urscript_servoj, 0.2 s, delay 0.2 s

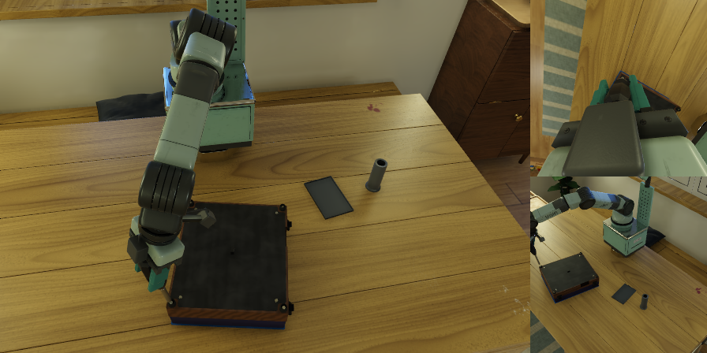R joints -5 56 -29 56 10 65 47, 640 -174 276, 5 -26 -96, -88 -46 8, 38. Camera 1063 -76 973, -66 17 -73, 20 98 5
servoj([-0.0839, 0.9812, -0.4989, 0.9838, 0.1715, 1.1387, 0.8242])
rq_move(152)

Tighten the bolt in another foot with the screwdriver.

servoj([-0.0927, 0.9815, -0.4976, 1.0132, 0.1719, 1.1122, 0.8283])
rq_move(255)
